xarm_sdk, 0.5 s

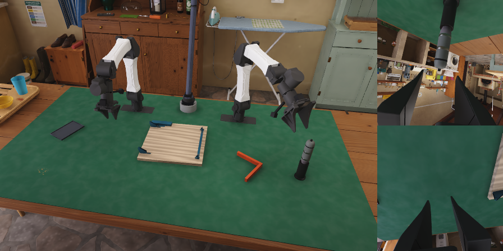R 340 -325 122, 26 0 -97, 0 100 0, 40. L 411 546 221, 70 49 -51, -57 82 0, 62. Camera 1441 267 916, -80 -15 -58, -18 98 0
right.set_servo_cartesian([340.4, -325.4, 122.4, -179.7, 14.9, -179.7])
right.set_gripper_position(455)
left.set_servo_cartesian([410.6, 546.2, 220.8, -179.9, 59.2, -145.0])
left.set_gripper_position(700)

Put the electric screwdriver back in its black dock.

finish()
